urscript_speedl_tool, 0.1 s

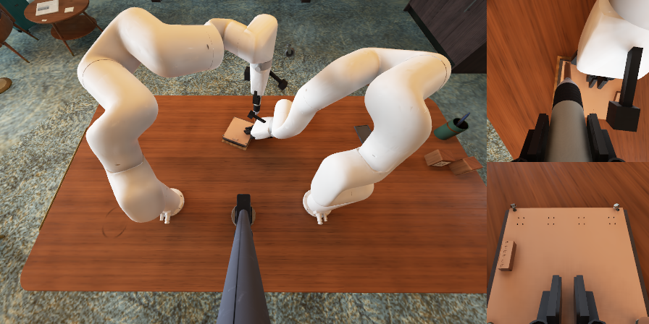R 31 729 511, -70 64 31, 40 0 91, 10. L 60 552 563, 0 100 0, -27 0 -96, 31. Camera 786, 0 91 42, 100 0 0

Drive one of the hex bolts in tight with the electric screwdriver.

speedl(in_tool([0.000, 0.000, 0.000, 0.00, 0.00, 0.00]), a=5) # right
rq_move(226) # right
speedl(in_tool([0.000, 0.000, 0.000, 0.00, 0.00, 0.00]), a=5) # left
rq_move(255) # left
